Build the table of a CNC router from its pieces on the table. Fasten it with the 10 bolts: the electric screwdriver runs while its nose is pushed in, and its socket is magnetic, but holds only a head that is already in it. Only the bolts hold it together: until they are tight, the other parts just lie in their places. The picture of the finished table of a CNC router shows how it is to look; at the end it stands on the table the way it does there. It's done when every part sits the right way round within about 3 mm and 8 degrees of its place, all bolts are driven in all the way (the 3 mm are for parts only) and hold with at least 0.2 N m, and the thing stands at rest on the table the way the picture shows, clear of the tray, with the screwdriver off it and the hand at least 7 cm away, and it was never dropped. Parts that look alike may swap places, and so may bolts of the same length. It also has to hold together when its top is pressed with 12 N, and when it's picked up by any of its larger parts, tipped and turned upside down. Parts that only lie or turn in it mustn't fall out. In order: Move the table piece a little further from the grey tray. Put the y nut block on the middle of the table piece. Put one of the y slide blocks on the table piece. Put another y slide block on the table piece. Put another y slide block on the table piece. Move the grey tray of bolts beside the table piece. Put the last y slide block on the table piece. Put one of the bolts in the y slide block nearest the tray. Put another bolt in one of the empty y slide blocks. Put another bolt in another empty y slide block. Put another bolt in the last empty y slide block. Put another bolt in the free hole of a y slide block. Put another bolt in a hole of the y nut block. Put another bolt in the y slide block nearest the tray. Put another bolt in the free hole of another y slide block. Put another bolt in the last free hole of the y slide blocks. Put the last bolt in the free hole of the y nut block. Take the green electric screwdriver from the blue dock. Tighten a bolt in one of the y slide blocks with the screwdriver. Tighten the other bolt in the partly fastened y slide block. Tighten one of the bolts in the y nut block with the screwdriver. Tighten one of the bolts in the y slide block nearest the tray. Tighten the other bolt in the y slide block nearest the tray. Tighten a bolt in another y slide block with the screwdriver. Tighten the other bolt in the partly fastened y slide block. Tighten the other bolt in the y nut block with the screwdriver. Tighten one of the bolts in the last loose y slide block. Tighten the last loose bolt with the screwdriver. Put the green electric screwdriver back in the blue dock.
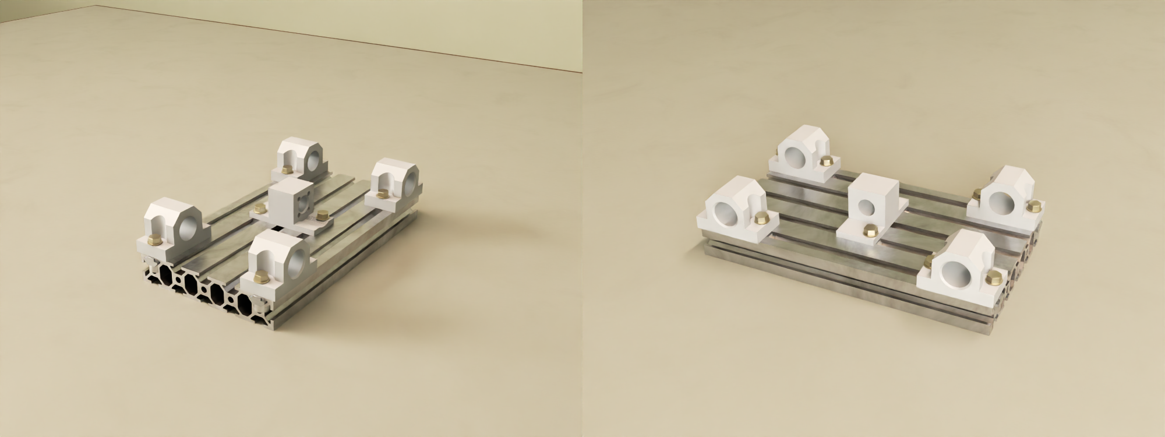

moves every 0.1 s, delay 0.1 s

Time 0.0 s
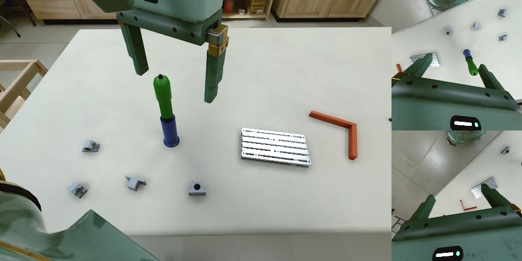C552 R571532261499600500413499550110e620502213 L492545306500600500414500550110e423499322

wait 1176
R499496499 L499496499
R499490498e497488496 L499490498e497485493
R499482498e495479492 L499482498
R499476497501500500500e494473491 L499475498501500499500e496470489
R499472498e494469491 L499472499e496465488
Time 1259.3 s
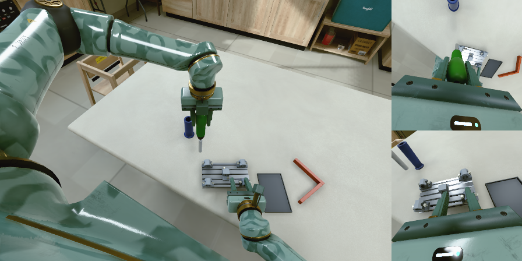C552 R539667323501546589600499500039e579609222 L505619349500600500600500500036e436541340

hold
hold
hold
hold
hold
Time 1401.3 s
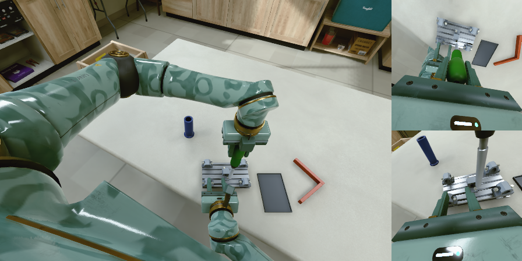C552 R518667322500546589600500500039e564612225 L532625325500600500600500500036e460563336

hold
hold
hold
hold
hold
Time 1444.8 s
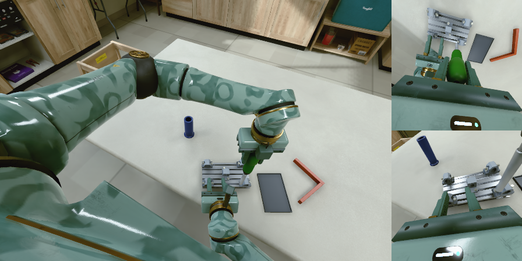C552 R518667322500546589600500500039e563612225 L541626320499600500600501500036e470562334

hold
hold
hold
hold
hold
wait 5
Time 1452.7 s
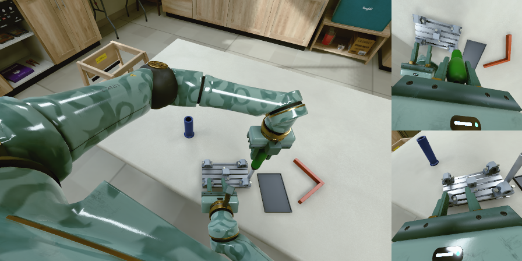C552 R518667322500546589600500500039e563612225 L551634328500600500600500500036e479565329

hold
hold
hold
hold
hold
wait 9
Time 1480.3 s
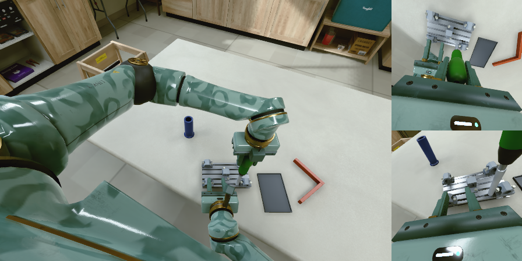C552 R518667322500546589600500500039e563612225 L539634322499600500600501500036e469566333

hold
hold
hold
hold
hold
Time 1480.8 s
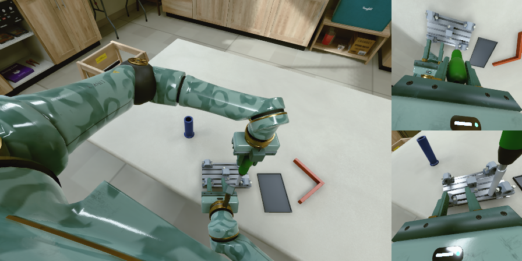C552 R518667322500546589600500500039e563612225 L539634322499600500600501500036e469566333

hold
hold
hold
hold
hold
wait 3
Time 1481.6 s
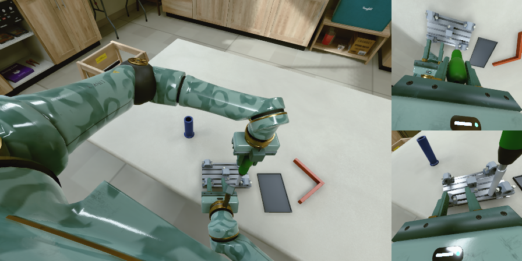C552 R518667322500546589600500500039e563612225 L539634322499600500600501500036e469566333

hold
hold
hold
hold
hold
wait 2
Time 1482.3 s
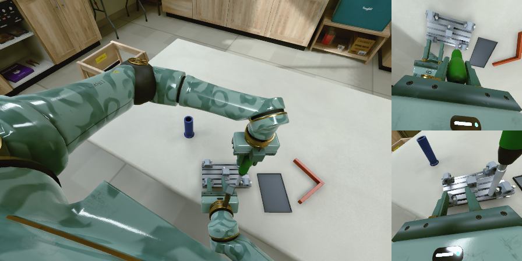C552 R518667322500546589600500500039e563612225 L539634322499600500600501500036e469566333

hold
hold
hold
hold
hold
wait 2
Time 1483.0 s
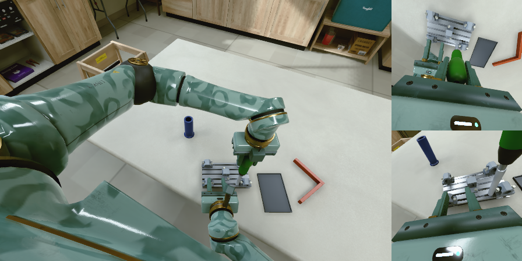C552 R518667322500546589600500500039e563612225 L539634322499600500600501500036e469566333

hold
hold
hold
hold
hold
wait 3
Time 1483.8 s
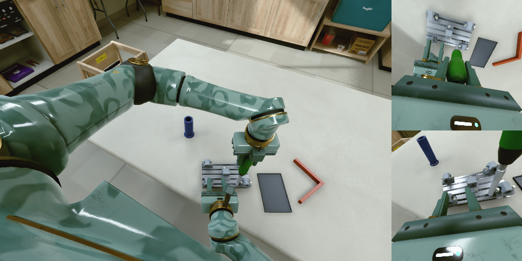C552 R518667322500546589600500500039e563612225 L539634322499600500600501500036e469566333

hold
hold
hold
hold
hold
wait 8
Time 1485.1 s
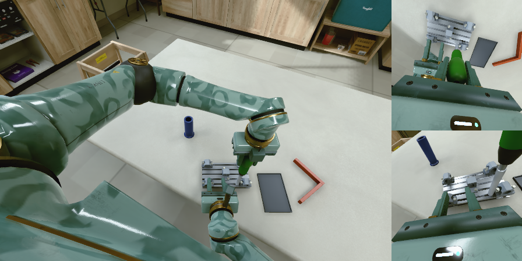C552 R518667322500546589600500500039e563612225 L539634322499600500600501500036e469566333

hold
hold
hold
hold
hold
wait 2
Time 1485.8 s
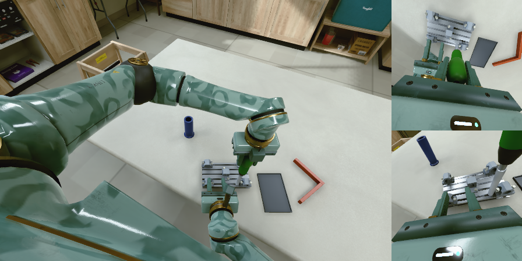C552 R518667322500546589600500500039e563612225 L539634322499600500600501500036e469566333

hold
hold
hold
hold
hold
hold
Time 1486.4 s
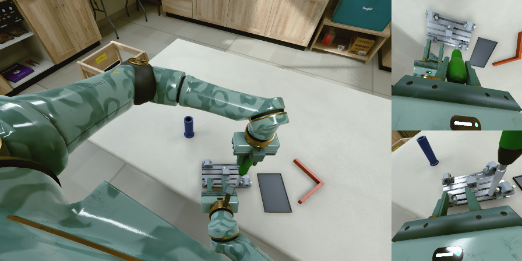C552 R518667322500546589600500500039e563612225 L539634322499600500600501500036e469566333

hold
hold
hold
hold
hold
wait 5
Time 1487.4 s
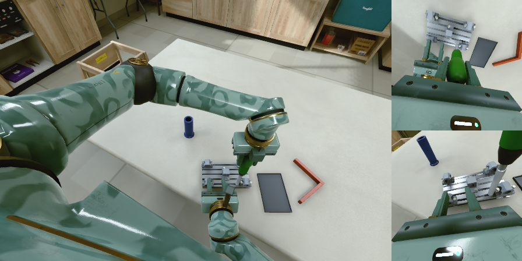C552 R518667322500546589600500500039e563612225 L539634322499600500600501500036e469566333

hold
hold
hold
hold
hold
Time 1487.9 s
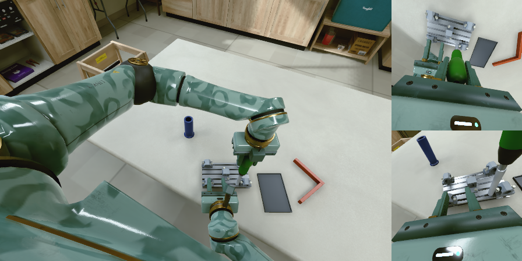C552 R518667322500546589600500500039e563612225 L539634322499600500600501500036e469566333

hold
hold
hold
hold
hold
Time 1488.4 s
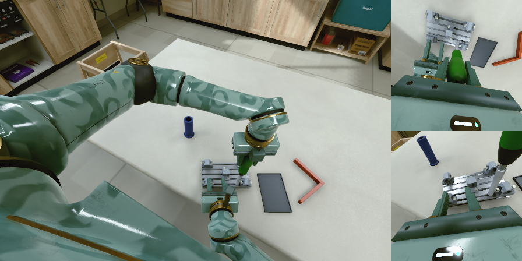C552 R518667322500546589600500500039e563612225 L539634322499600500600501500036e469566333

hold
hold
hold
hold
hold
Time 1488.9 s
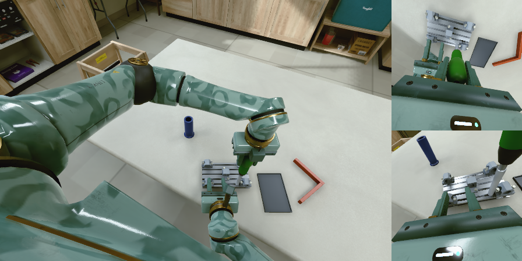C552 R518667322500546589600500500039e563612225 L539634322499600500600501500036e469566333

hold
hold
hold
hold
hold
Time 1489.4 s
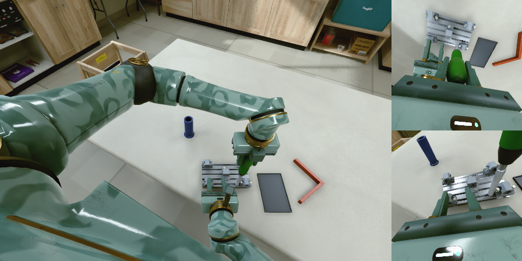C552 R518667322500546589600500500039e563612225 L539634322499600500600501500036e469566333

hold
hold
hold
hold
hold
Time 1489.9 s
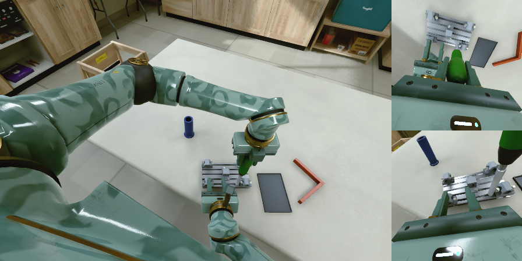C552 R518667322500546589600500500039e563612225 L539634322499600500600501500036e469566333

hold
hold
hold
hold
hold
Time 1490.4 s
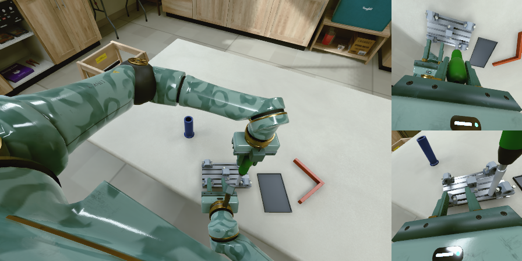C552 R518667322500546589600500500039e563612225 L539634322499600500600501500036e469566333

hold
hold
hold
hold
hold
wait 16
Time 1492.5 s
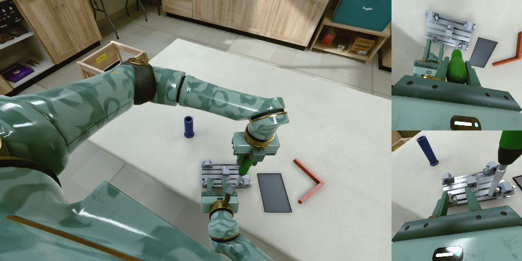C552 R518667322500546589600500500039e563612225 L539634322499600500600501500036e469566333

hold
hold
hold
hold
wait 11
L500496500
